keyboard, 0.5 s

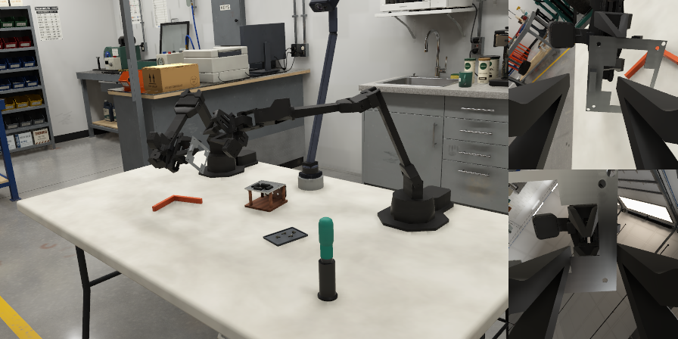R -219 382 1635, 80 -35 -48, 20 -60 78, 32. L -166 341 1575, -80 34 49, 56 72 42, 35. Camera 632, -2 28 96, 100 6 0

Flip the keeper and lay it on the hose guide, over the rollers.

R> x10 L> a16 f11 w1 x11
